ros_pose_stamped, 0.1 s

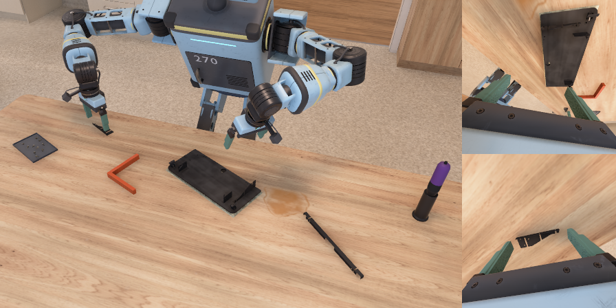R 396 -394 42, 0 0 -100, -45 -89 0, 109. L 500 215 182, -27 -32 -91, 73 -69 2, 110. Base. Camera 1438 456 942, -73 -22 -65, -30 95 1
right_pose: {position: {x: 0.3958, y: -0.3941, z: 0.0420}, orientation: {x: -0.973, y: 0.230, z: -0.001, w: 0.001}}
right_gripper: {position: 0.1094}
left_pose: {position: {x: 0.4999, y: 0.2151, z: 0.1816}, orientation: {x: 0.898, y: 0.385, z: -0.193, w: 0.095}}
left_gripper: {position: 0.1100}
base: {forward: 0.0000, left: 0.0000, turn_left: 0.000}

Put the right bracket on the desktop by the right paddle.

right_pose: {position: {x: 0.3955, y: -0.3932, z: 0.0385}, orientation: {x: -0.973, y: 0.230, z: -0.001, w: 0.001}}
left_pose: {position: {x: 0.4999, y: 0.2150, z: 0.1817}, orientation: {x: 0.898, y: 0.385, z: -0.193, w: 0.095}}
base: {forward: 0.0000, left: 0.0002, turn_left: 0.000}
